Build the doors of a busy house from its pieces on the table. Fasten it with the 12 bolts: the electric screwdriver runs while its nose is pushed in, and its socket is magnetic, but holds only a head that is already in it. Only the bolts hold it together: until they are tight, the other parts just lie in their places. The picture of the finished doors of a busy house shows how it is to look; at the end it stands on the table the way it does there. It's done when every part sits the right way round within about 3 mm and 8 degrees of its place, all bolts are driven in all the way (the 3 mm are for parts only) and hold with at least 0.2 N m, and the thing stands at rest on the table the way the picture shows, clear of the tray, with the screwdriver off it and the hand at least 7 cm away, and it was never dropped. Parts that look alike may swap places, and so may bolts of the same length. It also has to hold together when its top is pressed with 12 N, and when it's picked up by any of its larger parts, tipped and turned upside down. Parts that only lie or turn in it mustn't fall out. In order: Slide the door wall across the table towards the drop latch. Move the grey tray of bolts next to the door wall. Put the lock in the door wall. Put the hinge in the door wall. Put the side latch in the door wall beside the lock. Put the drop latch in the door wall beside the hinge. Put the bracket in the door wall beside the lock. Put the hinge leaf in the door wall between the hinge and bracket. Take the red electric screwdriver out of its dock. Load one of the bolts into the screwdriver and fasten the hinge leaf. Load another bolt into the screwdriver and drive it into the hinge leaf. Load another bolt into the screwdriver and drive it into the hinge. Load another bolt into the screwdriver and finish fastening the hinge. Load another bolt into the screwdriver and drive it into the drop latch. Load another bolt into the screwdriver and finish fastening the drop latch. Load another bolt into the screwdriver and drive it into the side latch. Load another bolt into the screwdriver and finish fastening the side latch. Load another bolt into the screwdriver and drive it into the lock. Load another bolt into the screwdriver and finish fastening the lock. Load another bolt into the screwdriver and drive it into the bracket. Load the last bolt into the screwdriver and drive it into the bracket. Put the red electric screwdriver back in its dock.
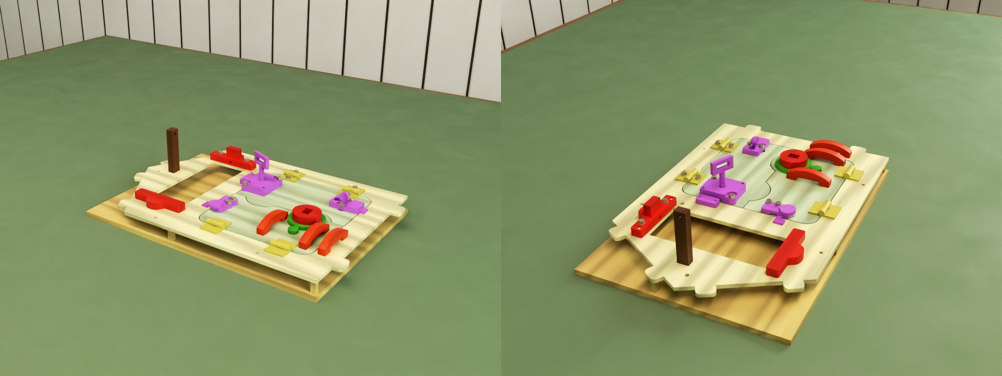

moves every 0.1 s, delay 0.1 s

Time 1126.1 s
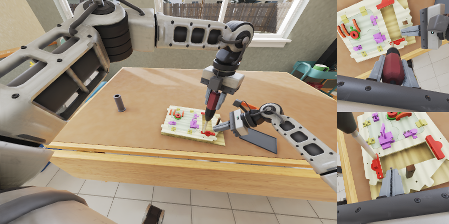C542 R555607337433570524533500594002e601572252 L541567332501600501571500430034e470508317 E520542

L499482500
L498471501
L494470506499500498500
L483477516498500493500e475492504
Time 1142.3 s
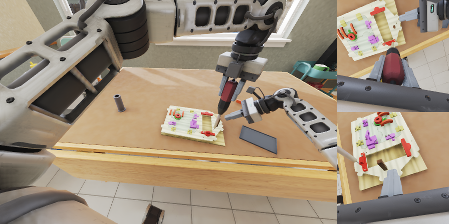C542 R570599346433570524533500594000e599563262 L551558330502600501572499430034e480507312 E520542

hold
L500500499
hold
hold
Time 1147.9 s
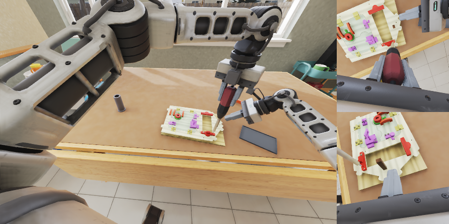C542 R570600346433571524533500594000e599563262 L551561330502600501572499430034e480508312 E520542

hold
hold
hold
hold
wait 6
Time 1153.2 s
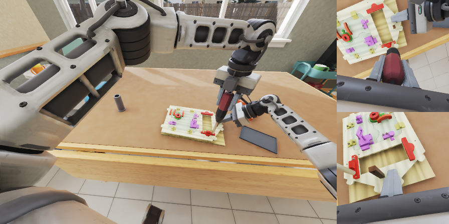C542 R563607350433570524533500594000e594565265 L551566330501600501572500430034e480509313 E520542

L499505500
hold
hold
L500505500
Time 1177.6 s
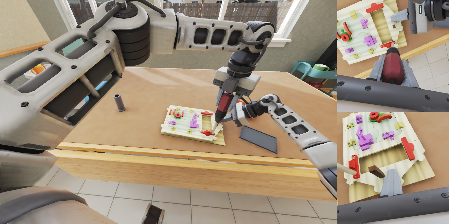C542 R563607350433570524533500594000e594565265 L551567330502600501572500430034e480509313 E520542

L499493500
L499489500
L499479501
L499470501
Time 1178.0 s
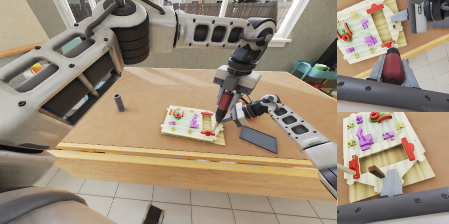C542 R563607349433570524533500594000e594565265 L551565330501600501571500430034e480508312 E520542

L489471505500497500500
L475477511500493500500
R501497499 L462485516500490500500
R504489497500500499514 L457491518500488500500
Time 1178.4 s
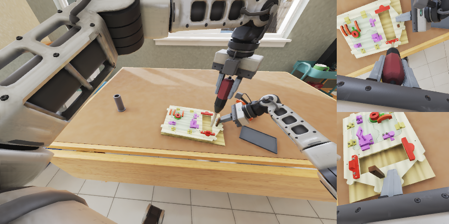C542 R563607350433570524533500594000e594565265 L545554332501600501575500434034e476503312 E520542

R509482491500498497508 L454493520500488500500
R515480484499496494509 L454492520500488500500
R521484475499494489500 L454491520500487500500
R526489467499491485512 L455491519500487500500
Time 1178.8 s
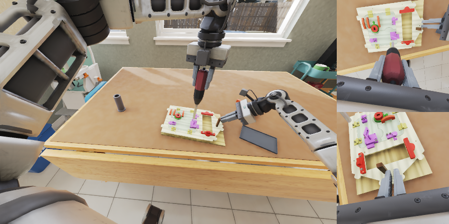C542 R567601345436574521531499595013e599563262 L526551341501600501586499448034e457500316 E520542

R530493461498490484500 L455493518500487501500e465495499
R531492459498490483510 L456493518500487501500
R531492459498489482500 L456493518500487500500
R530492461498489482510 L455493518500488500500
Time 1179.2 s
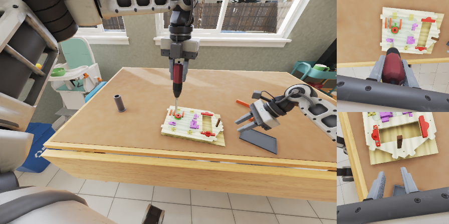C542 R579598330453588513517495598035e610559252 L506548349501600501594500466034e442499316 E520542

R530492462498489483500 L454492519500487500500
R531491461497490483509 L455492519500487500500
R530491461497490483500 L455492519500487500500
R528490463498490484506 L455492519500487501500
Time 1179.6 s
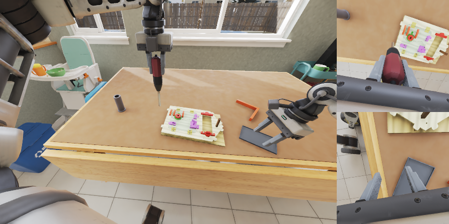C542 R592594313477597504500495600054e618553241 L486546357501600501599499485034e429501314 E520542

R524492468498491486500 L455492518500487501500e482500492
R519494475498493489500 L456492518501487500500
R511497485499496493500 L455492518501487500500
R504499494 L454494518500487500500
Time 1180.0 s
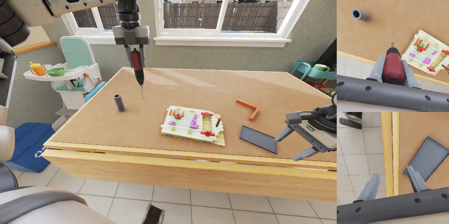C542 R603590299498600500486499599060e623548230 L467542365500600502600500505034e420501311 E520542

L455495519500488500500
L455494519500488501500
L456493518500488500500
L457493517500488500500
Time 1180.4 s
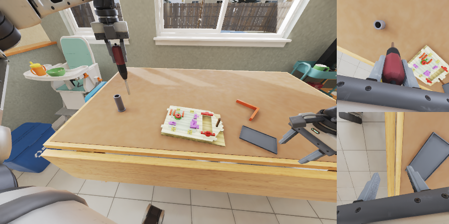C542 R604590297500600500485500599060e624548229 L444540375500600501596500526034e416503310 E520542

L461494516501489500500
L468494514501491501500
L480495509500494501500
L493497504
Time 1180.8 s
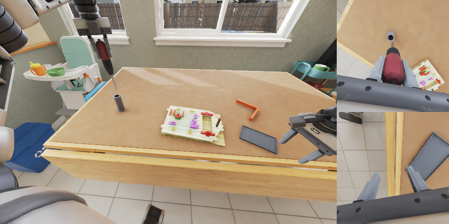C542 R604590297500600500485500599060e624548229 L429538381500600502592499540034e419504312 E520542

hold
hold
L500499499
hold
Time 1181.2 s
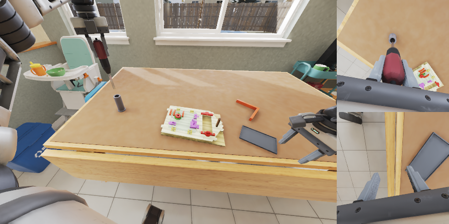C542 R604590297500600500485500599060e623548229 L428537382499600501591500542034e421504313 E520542

hold
hold
hold
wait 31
L500504500
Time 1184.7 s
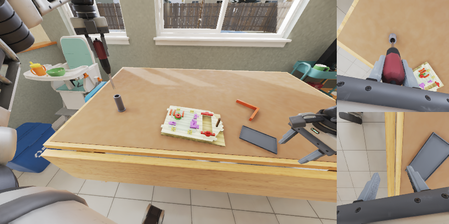C542 R604590297500600500485500599060e624548229 L427538382499600501591500542034e420504312 E520542

L500512499
L499519499
L499523499
L499528500e488508497
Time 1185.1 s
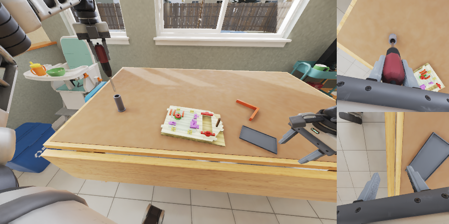C542 R604590297500600500485500599060e624548229 L427543381499600501591500542034e417506312 E520542

L499532500
L500533500
L501531500
L502526500
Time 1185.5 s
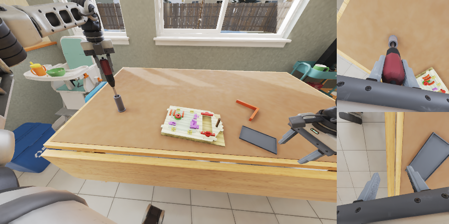C542 R604590297500600500485500599060e624548229 L427557382499600501591500542034e412511311 E520542

L501521499
L500517499
L500513500
L500510500
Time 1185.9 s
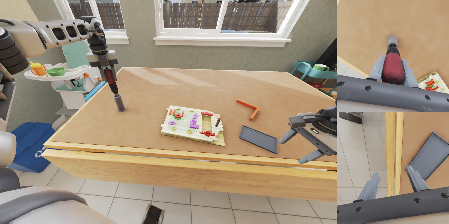C542 R604590297500600500485500599060e624548229 L427568381499600501591500542034e410515311 E520542

L500507499
L500506499
L500507500
L500505500
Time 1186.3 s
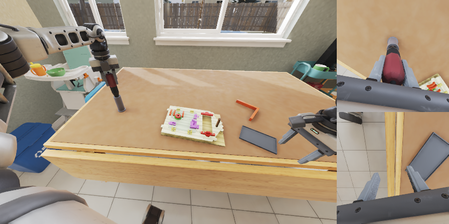C542 R604590297500600500485500599060e624548229 L427572382499600502591500542034e409517311 E520542

hold
hold
hold
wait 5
L501500499499500499528
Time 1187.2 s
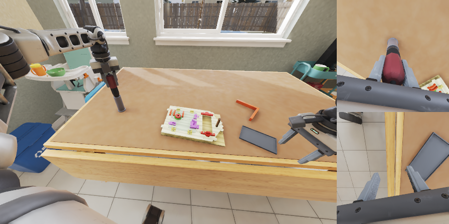C542 R604590297500600500485500599060e624548229 L427573382499600502591500542034e409517311 E520542

hold
L500500499
hold
L500494500
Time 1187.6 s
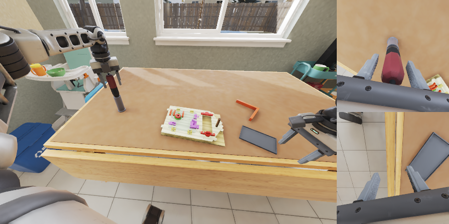C542 R604590297500600500485500599060e623548229 L427573381500600501591499542062e409517311 E520542

L500483501
L500472501
L499465500
L499463499
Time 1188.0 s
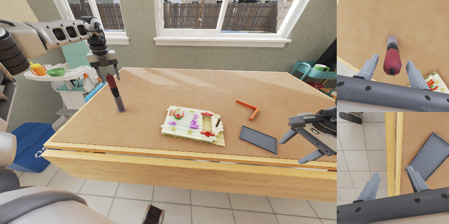C542 R604590297500600500485500599060e623548229 L427565382500600501591499542062e410515311 E520542

L500462499
L500466499
L500472500
L500482500
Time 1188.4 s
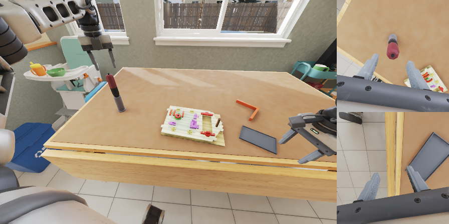C542 R604590297500600500485500599060e623548229 L427549381500600501591499542062e413509311 E520542

L501492500
hold
hold
hold
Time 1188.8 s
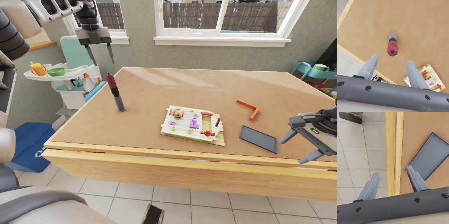C542 R604590297500600500485500599060e623548229 L427546381500600501591499542062e415508312 E520542

hold
hold
hold
hold
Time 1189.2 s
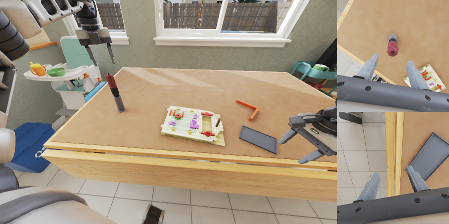C542 R604590297500600500485500599060e623548229 L427546381500600501591499542062e415508312 E520542

hold
hold
hold
hold
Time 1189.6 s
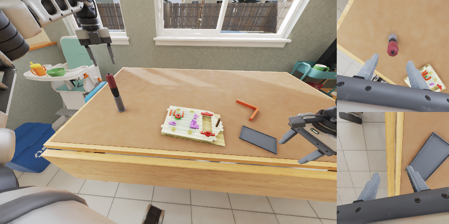C542 R604590297500600500485500599060e623548229 L427546381500600501591499542062e415508312 E520542

done
